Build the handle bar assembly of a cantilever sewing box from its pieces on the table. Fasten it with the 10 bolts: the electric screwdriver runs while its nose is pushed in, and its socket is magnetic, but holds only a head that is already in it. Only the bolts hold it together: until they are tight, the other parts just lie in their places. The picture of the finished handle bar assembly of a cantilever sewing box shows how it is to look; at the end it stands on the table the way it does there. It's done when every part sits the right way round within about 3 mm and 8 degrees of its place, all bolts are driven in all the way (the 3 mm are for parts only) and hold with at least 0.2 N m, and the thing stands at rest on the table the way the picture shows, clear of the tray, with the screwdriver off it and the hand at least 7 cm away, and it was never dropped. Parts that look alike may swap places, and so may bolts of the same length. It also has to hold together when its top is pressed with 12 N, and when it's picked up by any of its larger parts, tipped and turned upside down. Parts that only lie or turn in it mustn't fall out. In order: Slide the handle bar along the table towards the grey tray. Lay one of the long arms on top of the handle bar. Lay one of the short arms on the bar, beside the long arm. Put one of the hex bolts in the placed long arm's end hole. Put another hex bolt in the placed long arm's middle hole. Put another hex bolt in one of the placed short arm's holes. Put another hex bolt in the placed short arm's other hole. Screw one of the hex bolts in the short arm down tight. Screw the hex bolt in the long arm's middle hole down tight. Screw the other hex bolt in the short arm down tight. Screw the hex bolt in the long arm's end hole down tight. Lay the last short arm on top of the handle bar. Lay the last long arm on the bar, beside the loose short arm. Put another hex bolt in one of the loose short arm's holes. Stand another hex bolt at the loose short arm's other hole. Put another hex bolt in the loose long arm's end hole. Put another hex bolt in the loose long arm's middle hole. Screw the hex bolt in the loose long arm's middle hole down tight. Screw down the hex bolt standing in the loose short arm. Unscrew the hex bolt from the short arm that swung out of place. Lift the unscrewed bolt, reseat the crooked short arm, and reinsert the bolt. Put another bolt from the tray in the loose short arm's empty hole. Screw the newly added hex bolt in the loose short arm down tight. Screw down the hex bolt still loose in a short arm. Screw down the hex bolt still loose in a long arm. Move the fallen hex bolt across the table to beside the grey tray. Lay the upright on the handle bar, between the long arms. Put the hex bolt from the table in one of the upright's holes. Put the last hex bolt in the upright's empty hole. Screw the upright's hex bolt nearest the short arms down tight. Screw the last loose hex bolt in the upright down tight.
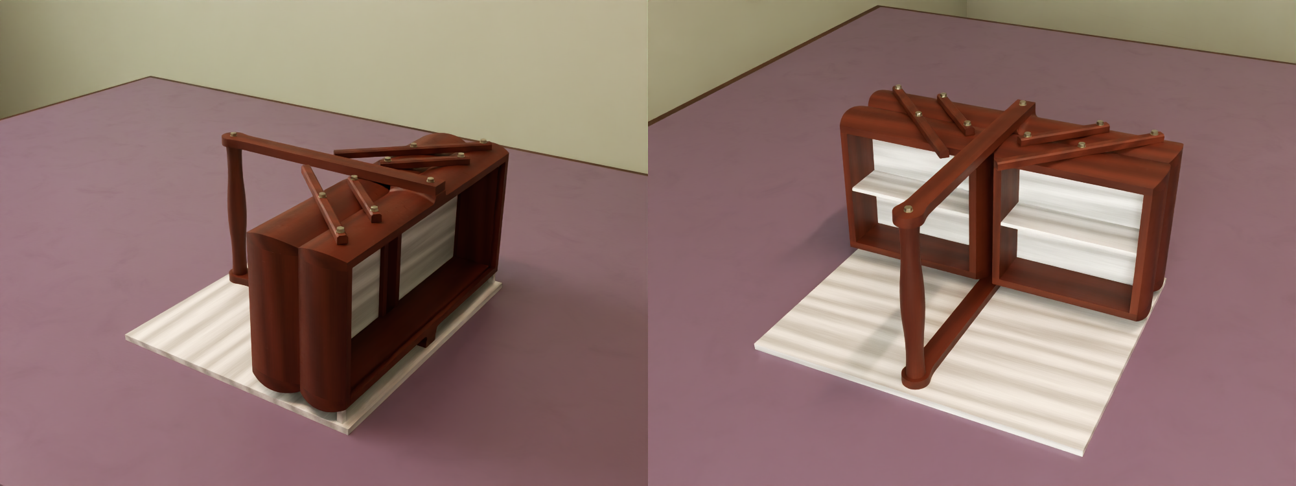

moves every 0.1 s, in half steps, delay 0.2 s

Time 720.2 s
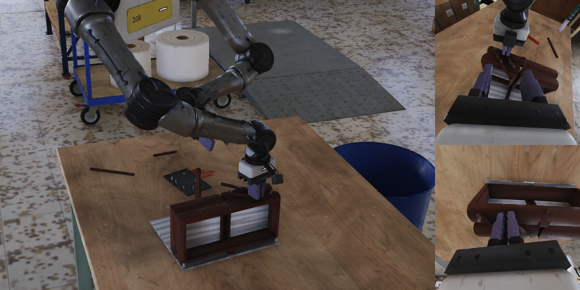C527 R534748656497600499407497463006e465667631 L510722686562538431426499433054e537692778

R500500500500618500500
R500500500500618500500e491518508
R500500500500620500500
R500500500500618500500
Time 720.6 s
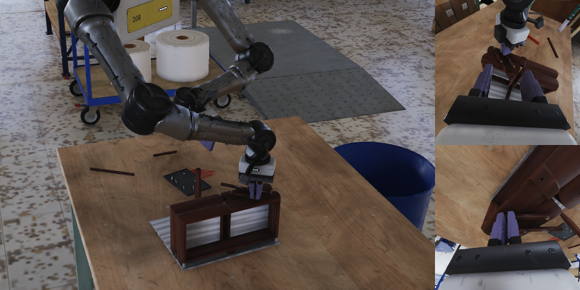C527 R535748658497600502413496549006e463671633 L510722686562538431426499433054e537692778

R500500500500618500500
R498500499500618500500
R498500499500618500500e489520512
R498500499500618500500
